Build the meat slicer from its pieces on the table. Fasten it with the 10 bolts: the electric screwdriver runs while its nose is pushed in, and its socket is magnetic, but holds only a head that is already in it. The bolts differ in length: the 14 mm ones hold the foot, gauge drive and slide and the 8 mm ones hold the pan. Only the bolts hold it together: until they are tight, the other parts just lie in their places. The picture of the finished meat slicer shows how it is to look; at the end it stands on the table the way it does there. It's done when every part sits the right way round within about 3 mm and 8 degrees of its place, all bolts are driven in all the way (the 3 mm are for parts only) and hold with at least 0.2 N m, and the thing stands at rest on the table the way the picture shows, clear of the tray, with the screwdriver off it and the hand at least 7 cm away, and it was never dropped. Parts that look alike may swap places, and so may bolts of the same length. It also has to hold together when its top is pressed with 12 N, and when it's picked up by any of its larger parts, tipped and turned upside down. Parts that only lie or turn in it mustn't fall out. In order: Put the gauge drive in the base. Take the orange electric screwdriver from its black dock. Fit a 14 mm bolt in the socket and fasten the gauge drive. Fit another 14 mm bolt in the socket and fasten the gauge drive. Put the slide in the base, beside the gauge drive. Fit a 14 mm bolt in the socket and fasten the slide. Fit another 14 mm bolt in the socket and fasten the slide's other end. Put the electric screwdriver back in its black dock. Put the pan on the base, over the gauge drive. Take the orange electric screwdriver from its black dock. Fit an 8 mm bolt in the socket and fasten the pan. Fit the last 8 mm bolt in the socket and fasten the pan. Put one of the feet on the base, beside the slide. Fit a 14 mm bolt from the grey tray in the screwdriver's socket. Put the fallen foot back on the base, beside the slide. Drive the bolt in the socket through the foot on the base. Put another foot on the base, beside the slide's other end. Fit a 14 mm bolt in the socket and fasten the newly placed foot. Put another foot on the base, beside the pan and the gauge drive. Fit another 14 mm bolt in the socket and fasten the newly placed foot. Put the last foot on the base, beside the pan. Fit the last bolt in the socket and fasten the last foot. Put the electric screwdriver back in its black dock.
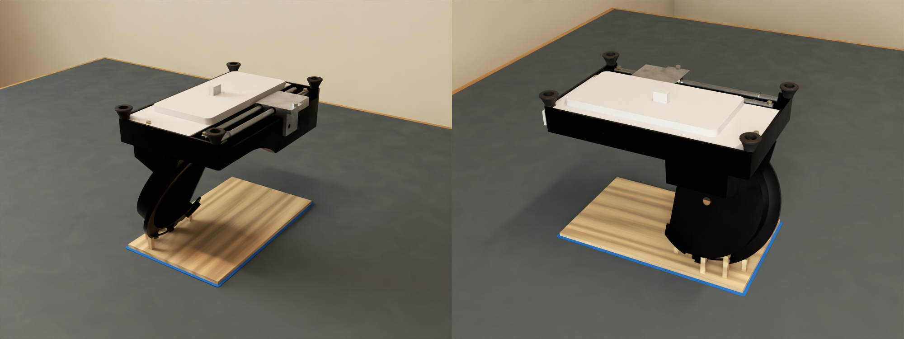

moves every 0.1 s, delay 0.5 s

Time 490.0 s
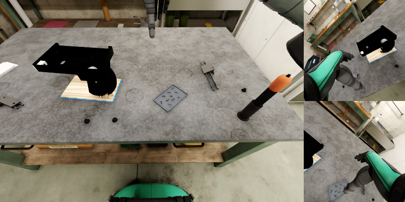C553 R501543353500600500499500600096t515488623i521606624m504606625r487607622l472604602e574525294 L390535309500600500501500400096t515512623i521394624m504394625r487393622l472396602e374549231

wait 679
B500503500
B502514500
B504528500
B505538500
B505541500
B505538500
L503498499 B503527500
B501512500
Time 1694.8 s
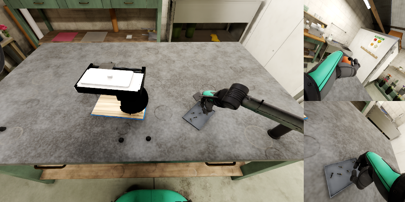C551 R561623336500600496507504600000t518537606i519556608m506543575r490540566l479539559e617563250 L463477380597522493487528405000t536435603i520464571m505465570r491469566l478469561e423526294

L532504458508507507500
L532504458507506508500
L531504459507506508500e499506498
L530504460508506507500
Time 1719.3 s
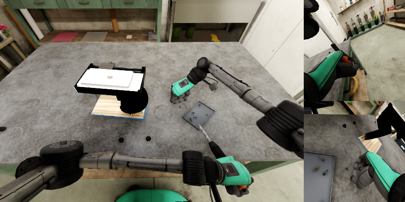C551 R536629352503600501404503474000t518538606i519556608m507543574r490540566l479539559e582567284 L565620260532593484406529479000t536434601i520464571m505465570r491469565l478469560e442589271

Rm500500497r500500497 L491502526497501493500e497460530
Rm500500497r500500497l501501498 L493503524499499495500
Rm500500497r500500497l500500498 L495503520499499497500t498496499r500488488
Rm500500497r500500497l500500498 L495504517499500497500
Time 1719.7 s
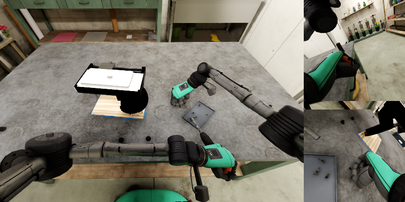C551 R536633351504600500402504482000t518540606i519553608m507543574r490540566l479539559e583569282 L561621271542588479410538479000t536434601i520464571m505465570r491469565l479468560e434584275

Rm500500497r500501497l500500498 L495505516499501497500
L495507516500501498500
Rm500501498l500501499 L496506513
Rr500501499l500501499 L498504508
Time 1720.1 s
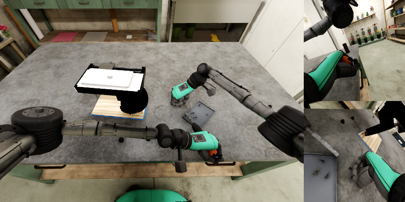C551 R536634351503600501402504482000t518540606i519551607m507543570r490540562l479540556e583570282 L557622282552582474415547478000t536435601i520464570m505465570r491469565l479468560e431572284

L500502504
Rr499501499 Lt498495497
Rr499501499 Ll499492491
L499499500
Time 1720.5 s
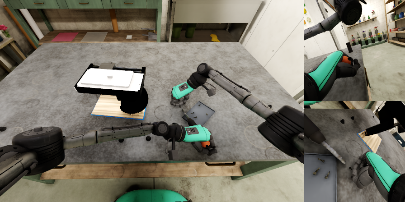C551 R536634351504600501402504482000t518540606i519551607m507543566r490541559l479540553e583570282 L555625290555578472417550477000t536435603i520464570m505465570r491469565l479468560e431583275

hold
hold
Lt498495496
hold
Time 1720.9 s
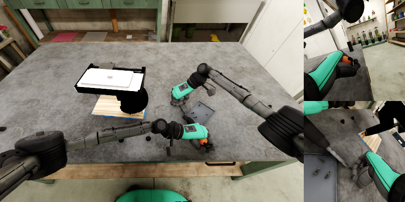C551 R536634351504600501402504482000t518540606i519551607m507544565r490542558l479541552e583570282 L555626292555578472417550477000t536435603i520464570m505465570r491469565l479468560e431584275

Lm499493487l500492490
hold
Lr501488488
Lm500493487
hold
Lt498496498
hold
hold
Lr500488488
hold
hold
hold
hold
hold
Lm500493486
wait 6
Lt498496498r499488488
Li501491483
hold
hold
hold
Lr500488488
hold
hold
hold
hold
hold
Lm501493486
hold
hold
L500500501m500493486
L499501501i502492483
L499502502
L499502503
L499501503
L499501503r501488488e501499501
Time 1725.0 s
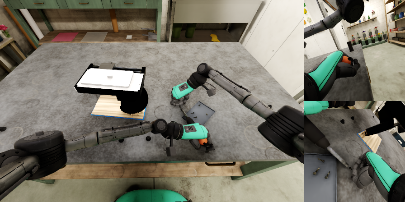C551 R536634351504600501402504482000t518540606i519551607m507544565r490542557l479541552e583570282 L555626292555578472417550477000t536435602i520464570m506465570r491469565l478469560e431584275

L499500503
hold
hold
L500500501r500488488
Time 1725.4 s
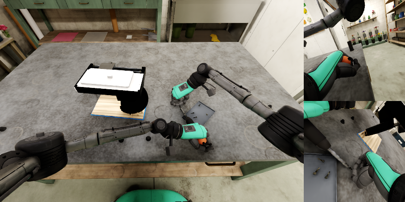C551 R536634351504600501402504482000t518540606i519551607m507544565r490542557l479541552e583570282 L555627293555578472417550477000t536435602i520464570m506465570r491469565l478469560e431585274

hold
L500499500500500500500
hold
Lm499493486
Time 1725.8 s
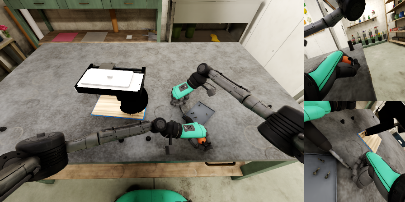C551 R536634351504600501402504482000t518540606i519551607m507544565r490542557l479541552e583570282 L554628294555579472417550477000t536435602i520464570m506465570r491469565l478469560e432585274

hold
hold
Lm500493486
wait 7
L499500500r499488488
L499500502
L498500509
L498500511
L500500503r500488488e501499502
L501499498
Rt501504499 L500499502
L499499504
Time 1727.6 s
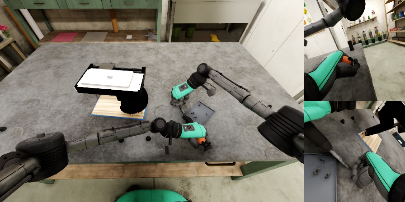C551 R536634351504600501402504482000t518540606i519551607m507544565r490542557l479541552e583570282 L554628294555579472417551477000t536435602i520464570m505465570r491469565l478469560e432585274

L499500499
Rt502504498 L499500497
Ri501497498 L498499502
L498499506
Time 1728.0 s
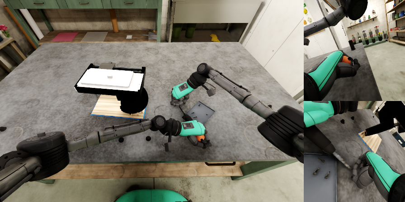C551 R536634351504600501402504482000t517540606i519551607m507544565r490542557l479541552e583570282 L554628296555579472417550477000t536435602i520464570m505465570r491469564l478469560e432585274

Li502491483
hold
Ri500497499
L499499503
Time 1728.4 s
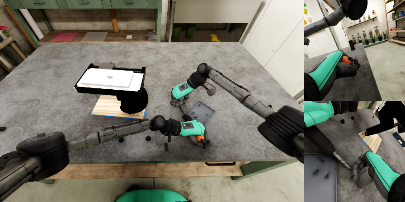C551 R536634351504600501402504482000t517541606i519551607m507544565r490542557l479541552e583570282 L554628296555579472417551477000t536435602i520464570m505465570r491469564l478469560e432585274

hold
Lt498495497l500492490
hold
Lm501493486
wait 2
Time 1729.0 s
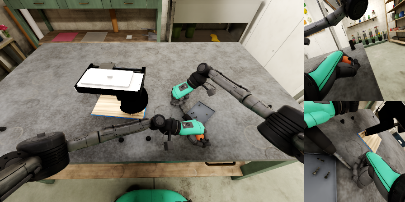C551 R536634351504600501402504482000t516541606i519551607m507544565r490542557l479541552e583570282 L554628297555579472417550478000t536435602i520464570m506465570r491469564l478468560e432585274

Lm500493486r501488488
R501499500
R501495500
R500491501 L499498501
R500487502i501496498 L499496499
R499488502t501504498 L498492492r500488488
R500492501 L494489489e488492504
R500496500 L493489490
L494490492m499493486
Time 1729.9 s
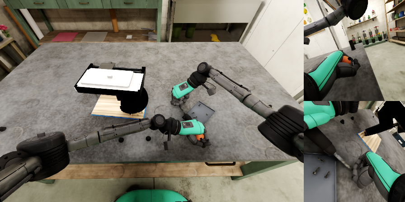C551 R536633351504600500402504482000t517541606i519551608m507544565r490542557l479541552e583569282 L553628297555579473417550478000t536435602i520464570m506465570r491469565l478468560e432585274

L497493495i501491483
hold
hold
hold
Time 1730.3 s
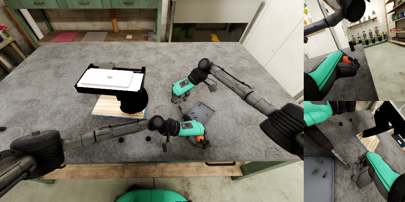C551 R536629352504600501402504482000t517541606i520551608m507544565r490542557l479541552e584568282 L551624294555578472417550477000t536435602i520464570m506465570r491469565l478469560e428583275

hold
hold
Lr499488489
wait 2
Lm500493486
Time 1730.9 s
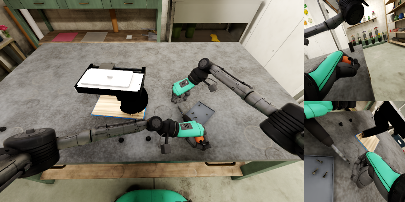C551 R536629352504600501402504482000t517541606i520551608m507544565r490542557l479541552e584568282 L551623292555578472417551477000t536434602i520464570m505465570r491469565l478468560e427582275

hold
hold
hold
Lt499496498i502491484
hold
Lr500488488
hold
Lm501493485
hold
hold
Lt498496497
Lm500493486
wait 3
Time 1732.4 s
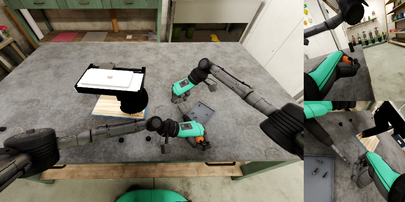C551 R536629352504600501402504482000t517541606i520551608m507544565r490542557l479541552e584568282 L551623292555578472417551477000t536434601i520464570m506465570r491469564l478469560e427582275

Lr501487489
Lt498496499
hold
Lm499493486
hold
Lt497496497
Lr500488488
Lm500493486
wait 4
Lr499488489
hold
hold
hold
Lt498496498
hold
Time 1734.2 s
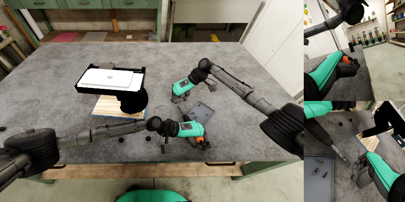C551 R536629352504600501402504482000t517541606i520551608m507544565r490542557l479541552e584568282 L551623292555578472417551477000t535435602i520464570m505465570r491469565l478469560e427582275

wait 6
Li502491483r500488489
Lt499496497
hold
hold
hold
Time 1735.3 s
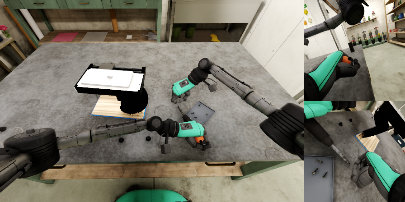C551 R536629352504600501402504482000t517541606i520551608m507544565r490542557l479541552e584568282 L551623292555578472417551477000t536435602i520464570m505465570r491469565l478469560e427582275

Lt498496498
hold
hold
hold
hold
Lr501488488
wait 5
Lm500493487
Ll500492491
hold
Lr500487489
hold
Li501491484
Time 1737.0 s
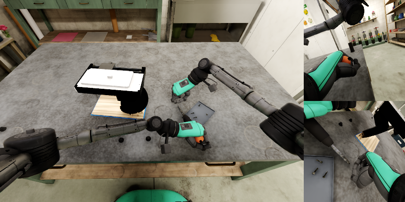C551 R536629352504600501402504482000t517541606i520551608m507544565r490542557l479541552e584568282 L551623292555578472417551477000t536435602i520464570m505465570r491469564l478468560e427582275

hold
hold
hold
hold
Lt498496498l499492490
Lr499488488
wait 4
Ll500492490
hold
hold
hold
Lr500488489
Li502491483
hold
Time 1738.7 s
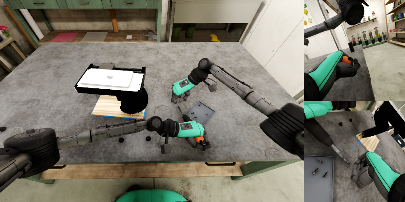C551 R536629352504600501402504482000t517541606i520551608m507544565r490542557l479541552e584568282 L551623292555578472417551477000t536435602i520464570m505465570r491469564l478468560e427582275

Lt497496498
hold
hold
Lt498496498
hold
Ll500492490
hold
Lm500493486
Lt498496497
Lr501488489
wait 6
Li502491484
hold
Lr500488489
hold
hold
hold
Lt499496498
hold
L499499500l501492490
L495497498
L489494495
L481488493501499500500r499488489l500492490e478490500
L474480492500498499500
L475469493498497498500t498496498e469483499
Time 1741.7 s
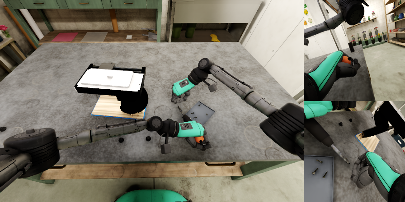C551 R536629352504600501402504482000t517541606i520551608m507544565r490542557l479541552e584568282 L551623292555578472417551477000t536435602i520464570m506465570r491469565l478468560e427582275

L482461495496496496500e474480501
L489455500495495495500
L493451504494494495500e483477506
L494450506494494494500e485475508
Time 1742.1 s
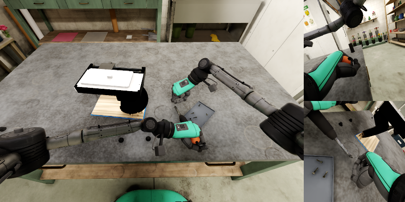C551 R536629352504600501402504482000t517541606i520551608m507544565r490542557l479541552e584568282 L543618290557578473418551475000t536435602i520464570m506465570r491469564l479468560e417578274

L494451506494494494500r500488489
L494451505494493494500l499492490
L494450503494493494500
L494449504494493494500
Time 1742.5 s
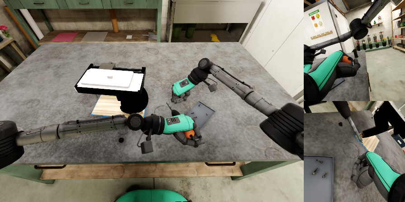C551 R536629352504600501402504482000t517541606i520551608m507544565r490542557l479541552e584568282 L538599290564571472424554465000t536435602i520464570m506465570r491469564l479468560e408570276

L494449506494493494500t498498499e492448507
L494450507494494494500t498499500e492458500
L492451506494494495500
L492450504494493495500t498499499l500492490
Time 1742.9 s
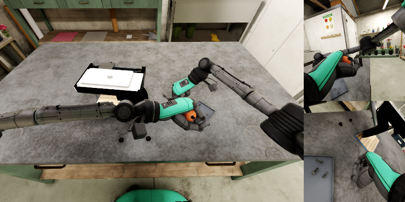C551 R536628352504600501402504482000t517541606i520551608m507544565r490542557l479541552e584568282 L536577292574561472434557451000t536435602i520464570m506465570r491469564l478469560e402554280

L493451504494493494500
L494451504495493494500
L494450504495493495500
L492453506494493495500i501491484
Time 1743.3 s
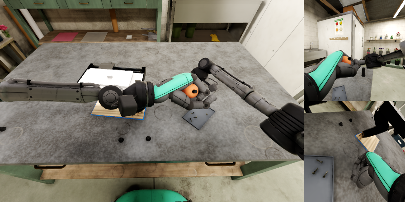C551 R536629352504600501402504482000t517541606i520551608m507544565r490542557l479541552e584568282 L533558294581552474444557441000t536436603i520464570m506465570r491469564l478469560e399538281

L488458508494493494500
R499495499500502500500 L481470514494493494500
R497488498500506500500 L472483522494493495500
R492478495500514500500e520496492 L465493528494493494500r501488489
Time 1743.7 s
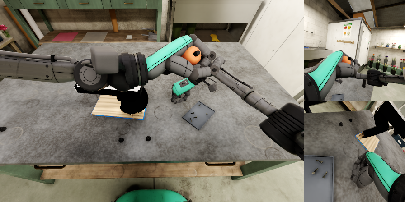C551 R536629352504600501402504482000t517541606i520551608m507544565r490542557l479541552e584568282 L530534297589541479458555428000t536436602i520464570m506465570r491469564l478469560e396516276

R487468492500523500500 L461499531495493494500t498498499
R482461487500532501500 L460502531494493495500
R477459484501539502500 L460502530494494495500
R475458483501542502500 L461502530494494494500
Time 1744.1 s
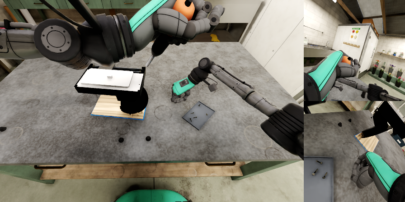C551 R536627352504600501401504485000t517541606i520551608m507544565r490542557l479541552e584568282 L524521302594532484469551420000t536436602i520464570m505465570r491469564l478469560e392511271

R474458482500542502500 L461502530494493494500t499499500
R474457483500542501500 L460501530494493494500
R475457484500543501500 L460501531494493494500r500488489
R473461487501539502500 L460501532494492494500
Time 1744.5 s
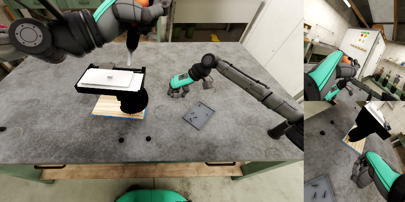C551 R530613348504600500403504523000t517541606i520551608m507544565r490542557l479541552e595566276 L508521315597522492483545412000t535436602i520464570m505465570r491469564l478469560e383523262

R468466490503532503500 L461499531494493494500l501491491
R462474496506521503500 L461498531494493495500i502491484
R456482501508511503500 L461500531493493494500
R452488505510504502500e463499519 L460500530494493494500m500493487
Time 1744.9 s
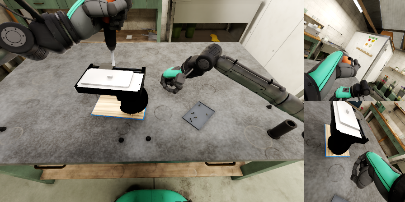C551 R519595341502600499435502576000t517541606i520551608m507544565r490542557l479541552e601563273 L491521329599512500496537407000t535436603i520464570m505465570r491469564l478469560e378538255

R451491507512500502500 L460500530494492494500l499490489
R452493507512499503500 L462499529494492495500t499498499
R452494507512499504500 L464499529494493495500l498490489
R452493507512499504500e465498509 L469502525494494495500r499488489
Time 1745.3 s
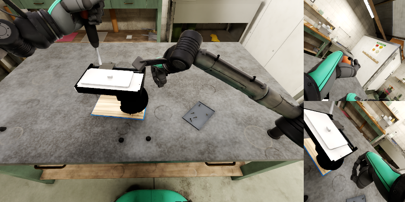C551 R504582338498600506470493595000t517541606i520551608m507544565r490542557l479541552e590563281 L474521344599503510509527404000t536436603i520464570m505465570r491468564l479468560e378547251

R452492506513498503500 L475506519496495497500
R451492506513498503500 L485511511497497499500
R451492505512498503500 L494514504
R452492506512499503500e462495501 L498514501500499500500
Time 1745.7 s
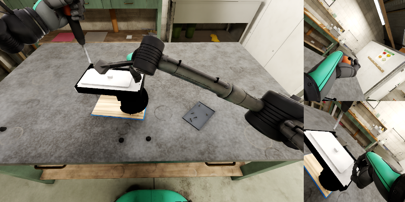C551 R483578342494597523472476593000t517541606i520551608m507544565r490542557l479541552e574563288 L457522357598495521521517404000t536436603i520464570m506465570r491469564l478468560e379550251

R454493507512499503500e465485503 L500510499500499500500
R462495506510499503500e473479504 L500505499
R473496504507499502500e481479504
R485498503504499502500 L501500499499500501500l500489490
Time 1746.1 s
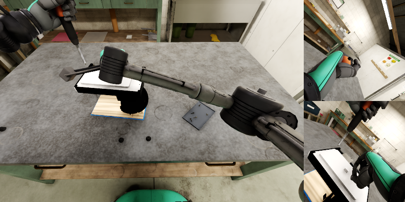C551 R461575346489591540472459587000t517541606i520551608m507544565r490542557l479541552e558562292 L448525365596492526527510404000t536436603i520464570m505465570r491469564l478468560e380551252

hold
hold
R501500499500500500500 Lr500488489
hold
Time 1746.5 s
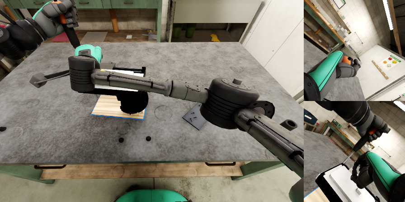C551 R443572349485583553472445579000t517541606i520551608m507544565r490542557l479541552e543557293 L448529365596491527528510404000t536436603i520464570m505465570r491469564l478468560e381555252

Ll499490489
hold
hold
hold
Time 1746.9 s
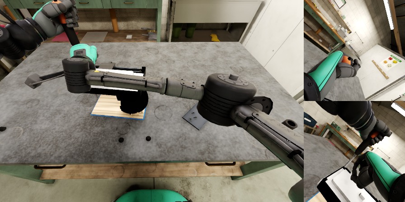C551 R441571350484582555473443577000t517541606i520551608m507544565r490542557l479541552e540554293 L448529365596492527528509404000t536436603i520464570m505465570r491468564l478468560e380554251

Ll499490490
Li501491485
hold
hold
Lr501487490
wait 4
